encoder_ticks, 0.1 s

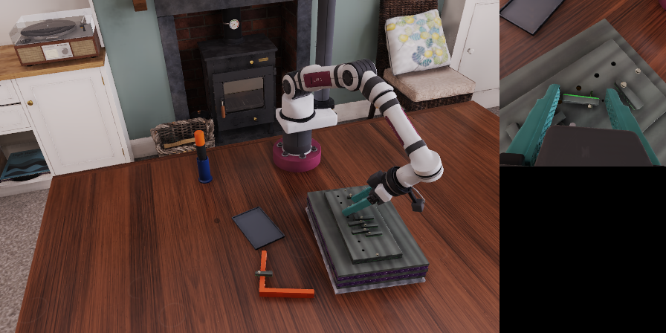R joints -13 59 64 -56 115 118, 394 15 867, -48 -43 -76, -67 74 0, 52. Camera 1127 -416 1604, -79 17 -59, 25 97 -5
1898,2720,2771,1407,3355,3390,52

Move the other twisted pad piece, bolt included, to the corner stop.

1897,2726,2770,1412,3347,3397,52
